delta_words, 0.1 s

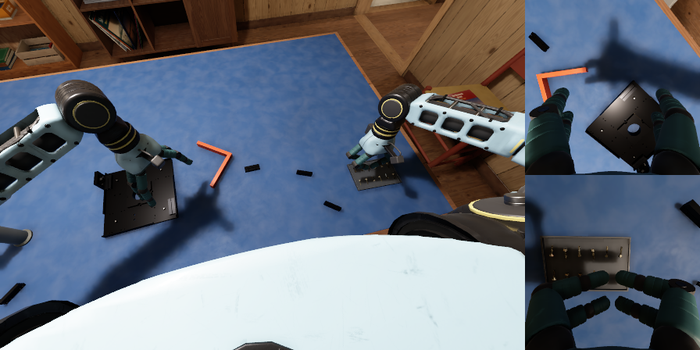R 319 557 307, 4 98 -20, -98 -1 -21, 6, tips 19 -11 109, 19 11 109, -19 11 109, -19 -11 109. L -243 459 218, 18 98 -11, -52 0 -85, 112, tips 19 66 131, 19 -66 131, -19 -66 131, -19 66 131. Base. Camera 1360, 0 90 44, 100 0 0

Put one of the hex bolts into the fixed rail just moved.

R right 29 down 1 near 1 tipnear 1 ccw 5 open 1t500500500i500500500m500500500r500500500 L right 0t500500500r500500500
